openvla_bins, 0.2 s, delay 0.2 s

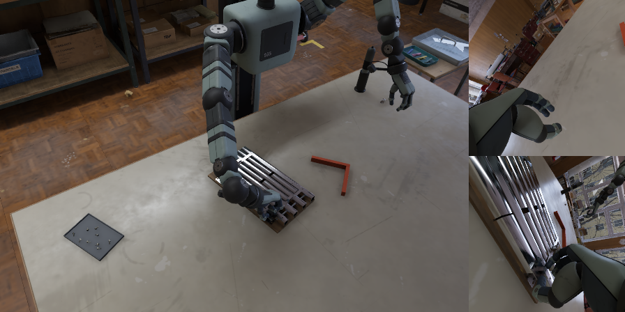R 112 175 1108, 27 80 53, 72 -53 44, 9, tips 14 24 91, 15 54 92, 6 36 62, -9 34 55. L 571 -180 1304, -1 70 72, -55 -60 58, 22, tips 12 -22 104, 19 -56 106, 5 -57 105, -8 -34 55. Base. Camera 939, 1 -70 -71

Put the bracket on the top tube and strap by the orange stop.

128 120 119 128 128 128 25 128 128 128 128 128 128 128 128 129 128 128 128 128 128 128 128 128 128 70 128 128 128 128 128 128 128 128 128 128 128 128 128 128 128
